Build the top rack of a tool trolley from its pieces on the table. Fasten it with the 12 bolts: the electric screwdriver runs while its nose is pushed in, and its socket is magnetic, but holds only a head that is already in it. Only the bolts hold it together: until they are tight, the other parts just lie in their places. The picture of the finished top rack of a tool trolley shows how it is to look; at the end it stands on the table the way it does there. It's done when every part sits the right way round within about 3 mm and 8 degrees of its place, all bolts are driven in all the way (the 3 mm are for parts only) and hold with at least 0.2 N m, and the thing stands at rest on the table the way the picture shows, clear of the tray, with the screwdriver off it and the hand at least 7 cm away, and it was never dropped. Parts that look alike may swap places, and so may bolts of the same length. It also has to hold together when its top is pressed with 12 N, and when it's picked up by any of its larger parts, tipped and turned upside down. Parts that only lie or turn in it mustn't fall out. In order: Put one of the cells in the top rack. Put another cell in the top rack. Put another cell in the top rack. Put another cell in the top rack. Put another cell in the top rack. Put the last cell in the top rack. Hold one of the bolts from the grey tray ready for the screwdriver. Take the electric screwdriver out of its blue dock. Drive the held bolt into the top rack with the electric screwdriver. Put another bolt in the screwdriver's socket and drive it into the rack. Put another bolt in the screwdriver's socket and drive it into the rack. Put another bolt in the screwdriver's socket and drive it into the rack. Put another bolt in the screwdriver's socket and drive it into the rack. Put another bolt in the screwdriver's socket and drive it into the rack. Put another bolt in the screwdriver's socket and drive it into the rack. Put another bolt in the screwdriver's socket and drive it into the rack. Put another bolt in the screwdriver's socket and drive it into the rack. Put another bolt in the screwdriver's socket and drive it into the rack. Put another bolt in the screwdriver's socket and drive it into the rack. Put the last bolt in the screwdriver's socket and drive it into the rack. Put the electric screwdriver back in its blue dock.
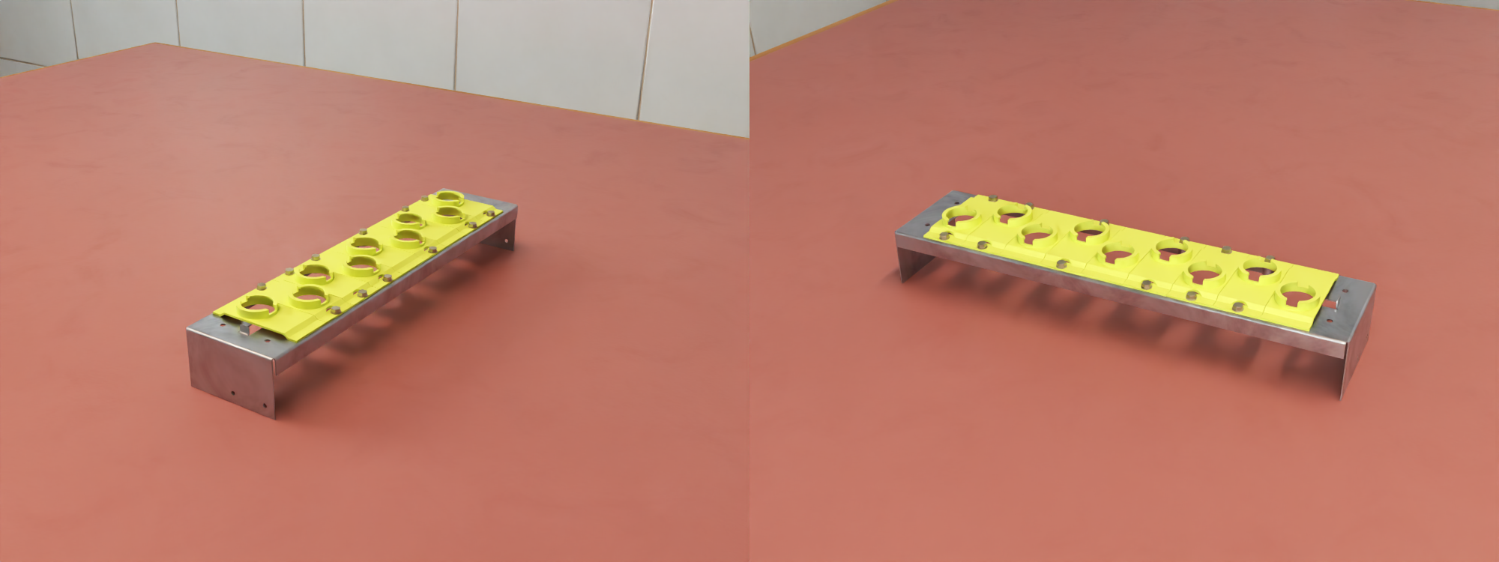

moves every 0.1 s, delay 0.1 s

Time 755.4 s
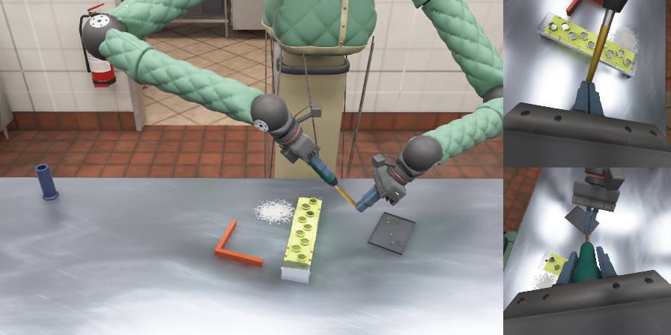C535 R545671482566575498530472409034e402604546 L569700481438578501501500600015e694662570

hold
hold
hold
R500497501 L502498501
R499496501 L504497501
R497494502 L507497501
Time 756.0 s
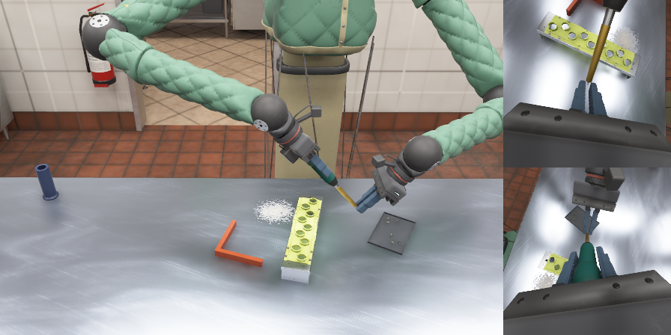C535 R545671482566575498530472409034e402604546 L570699481438578501501500600009e694662570

R495493505501501502500 L511499501499501500500
R492492508502503506500 L515503502497504498500
R490493511503505510500 L518508503493509496500
R490494515505507513500 L518511503489515494500
R491496519506508516500 L518513503485522491500
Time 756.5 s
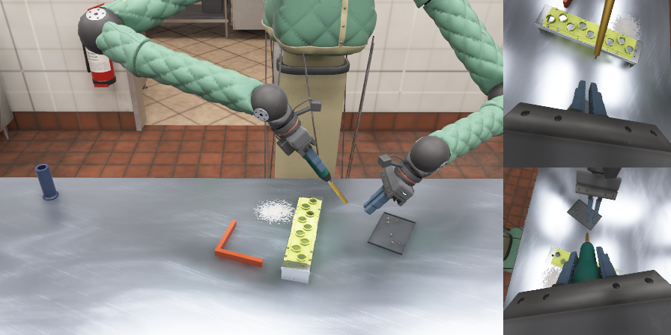C535 R541669486556583498527480406034e401598546 L577703482442581501513509599009e699659571

R492497521505509517500 L517513502483528489500
R492497522505510518500e512484483 L516512501482532488500
R492499523505510519500 L514512501482533487500e501483481
R492501522504510519500 L514511501484534487500
R492505521503511518500 L514511501486535487500
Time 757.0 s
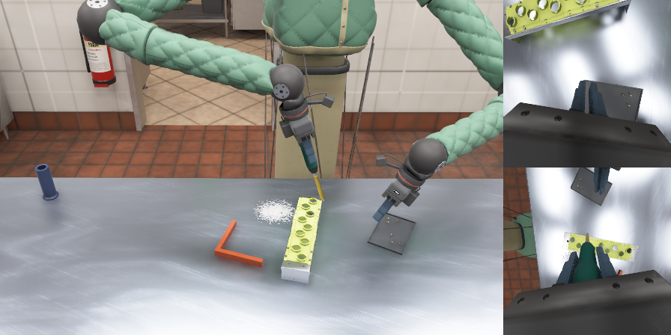C535 R536669497527596498514494401034e405590539 L584709482461592501565527571009e702651565

R493510522502511518500 L514511501487536487500
R495511519502509516500 L513510501489536487500
R497512516501507513500 L513510502491537486500
R498511511501505509500 L512510502493537487505e493486478
R499508507500503505500 L511511501494536488500
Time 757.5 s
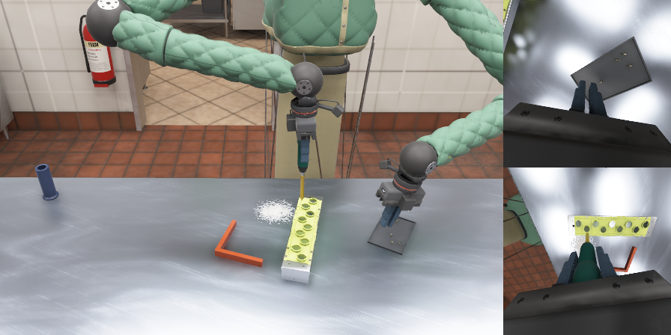C535 R534675505502600499500499400034e413590532 L591716483484599501598516511009e702644557

R499503503 L511511501496533488500
L508511502498527490497
R500498502 L507509502499520493500
L504507501500512496500
L502504501500506498500
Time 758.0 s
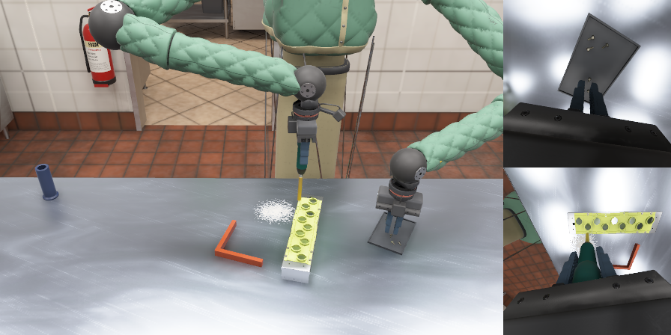C535 R533677505500600498499498400034e414591531 L595721483499600500595501469011e700640552

R500498501
hold
hold
hold
hold
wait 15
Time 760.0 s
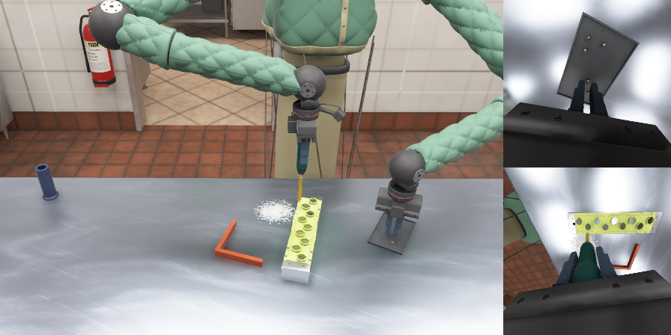C535 R533677505500600498499498400034e414591531 L595722483500600501594500466011e699640551

hold
hold
hold
hold
hold
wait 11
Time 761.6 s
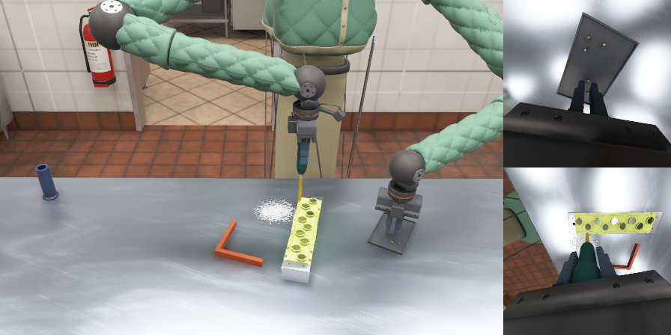C535 R533677505500600498499498400034e414591531 L595722483500600501594500466011e699640551

hold
hold
hold
hold
hold
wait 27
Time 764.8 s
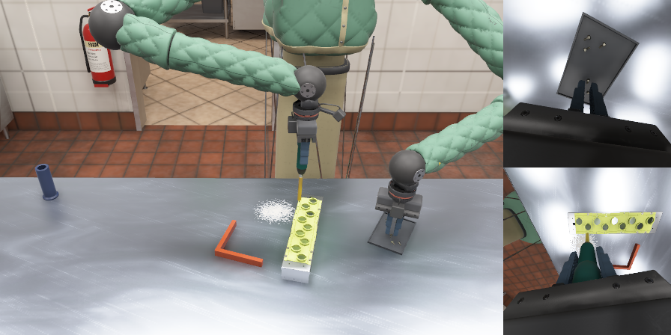C535 R533677505500600498499498400034e414591531 L595722483500600501594500466011e699640551

hold
hold
hold
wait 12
R499499501 L500500502500501500500
R499502500 L500501502500502500500
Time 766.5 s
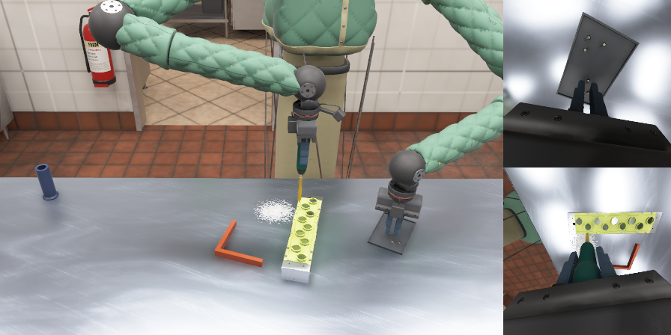C535 R533677505500600498499498400034e414591532 L595723483500600501594500465011e699640551

R499504500 L501503502500503500500
R500505500 L500505502500503500500
R499504500 L500506502500502500500
R499502500 L500505501
R499500500 L500503500
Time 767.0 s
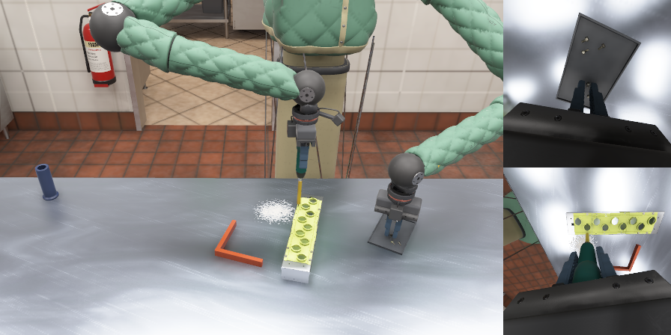C535 R533680505500600498499499400034e414593532 L596725484500600501592500462011e699641551

R500500500 L500501500499501500496
R501500501 L500500501
R502499502 L500499501500500500500
hold
R500499503 L500499501
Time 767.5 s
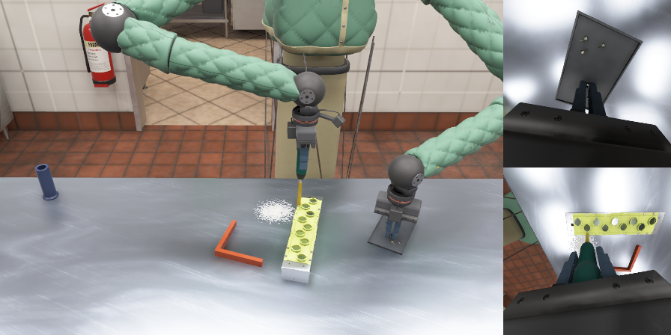C535 R533680505500600498499498400034e414593531 L596726483500600500592500461007e699641551

R499499502
R498498501
hold
R499498500
R500498500
